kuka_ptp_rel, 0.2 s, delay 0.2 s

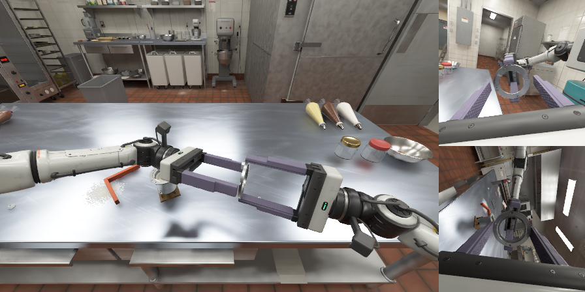R joints 17 65 -35 127 -35 22 -154, 412 -64 211, 34 94 -1, 32 -11 94, 90. L joints 84 35 -105 84 8 62 -92, 420 -42 211, -34 -94 0, -88 32 35, 103. Torso joints 279. Base. Head 0 37. Camera 157 0 502, 79 0 -61, 0 -100 0

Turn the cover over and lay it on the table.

R: GRIP(87.4)
L: PTP_REL {A1 -0.05, A2 -0.10, A3 0.04, A4 0.07, A5 -0.01, A6 -0.17, A7 -0.01}
